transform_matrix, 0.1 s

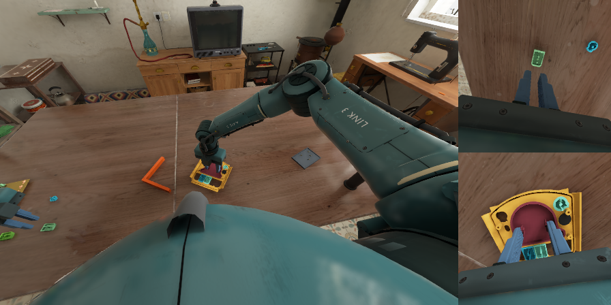R 474 -17 27, 1 0 -100, -53 -85 0, 42. L 350 554 82, 0 0 -100, 99 -14 0, 14. Base. Camera 104 -15 574, 62 -12 -77, -20 -98 0
right matrix: 0.845 -0.535 0.008 0.474 -0.535 -0.845 -0.003 -0.017 0.009 -0.002 -1.000 0.027; gripper: 0.042
left matrix: 0.137 0.991 0.001 0.350 0.991 -0.137 -0.001 0.554 -0.001 0.001 -1.000 0.082; gripper: 0.014
base: 0.000 0.000 0.000

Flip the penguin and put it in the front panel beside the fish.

right matrix: 0.845 -0.534 0.009 0.474 -0.534 -0.845 -0.003 -0.017 0.009 -0.002 -1.000 0.025; gripper: 0.032
